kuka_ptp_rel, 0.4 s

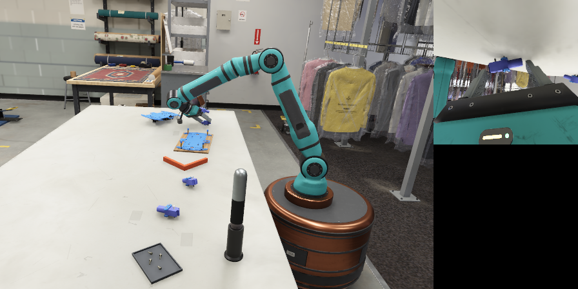R joints 18 24 97 -29 107 128, 621 -294 31, -79 -22 -57, 46 -83 -31, 82. Base. Camera 831 1477 534, -15 -93 -34, -99 14 5

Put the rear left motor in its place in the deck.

PTP_REL {A1 0.04, A2 -0.01, A3 0.08, A4 -0.01, A5 -0.04, A6 -0.03}
GRIP(65.7)
